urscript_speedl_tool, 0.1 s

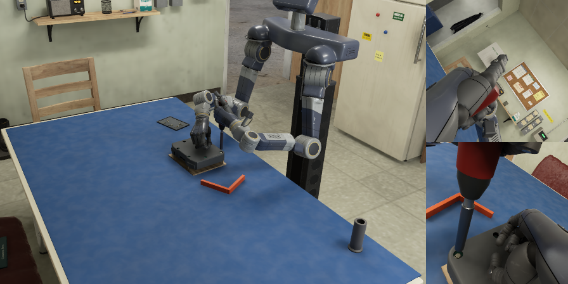R -2 896 1685, 25 92 -29, -34 -19 -92, 3, tips 16 33 107, 18 60 108, 7 43 75, -10 40 66, -21 39 60. L 65 687 1735, 8 -27 96, 98 19 -3, 0, tips 68 -94 79, 22 -47 90, 5 -37 81, -11 -32 68, -28 -39 73. Base. Camera 1728, 1 45 89, 100 -2 0

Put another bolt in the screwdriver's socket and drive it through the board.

speedl(in_tool([-0.119, -0.121, -0.104, 0.00, -0.20, 0.43]), a=5) # right
rq_move(249) # right
set_thumb([0.012, 0.010, -0.001]) # right
set_index([0.000, 0.000, 0.000]) # right
set_middle([0.000, 0.000, 0.000]) # right
set_ring([0.000, 0.000, 0.000]) # right
set_little([0.000, 0.000, 0.000]) # right
speedl(in_tool([0.023, -0.001, 0.013, -0.02, -0.05, 0.04]), a=5) # left
rq_move(254) # left
set_thumb([0.000, 0.000, 0.000]) # left
set_index([0.000, 0.000, 0.000]) # left
set_middle([0.000, 0.000, 0.000]) # left
set_ring([0.000, 0.000, 0.000]) # left
set_little([0.000, 0.000, 0.000]) # left
set_base([0.000, 0.000, 0.00])
